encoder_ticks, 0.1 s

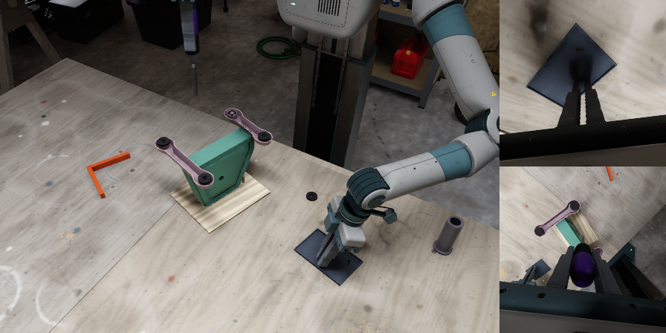R joints 113 31 -90 106 -68 96 -45, 539 -114 464, 1 0 -100, -86 -52 0, 33. L joints 41 48 -57 95 -117 72 166, 610 300 23, 15 -21 -97, 79 61 0, 9. Torso joints 774. Base. Camera 1258 484 976, -61 -37 -70, -53 85 0
3334,2400,1025,3257,1273,3137,1538,33,2519,2595,1405,3132,716,2870,3932,9,774,0,0,2048

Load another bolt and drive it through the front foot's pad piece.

3335,2400,1025,3256,1274,3138,1538,23,2515,2592,1403,3123,712,2863,3926,9,774,0,0,2048
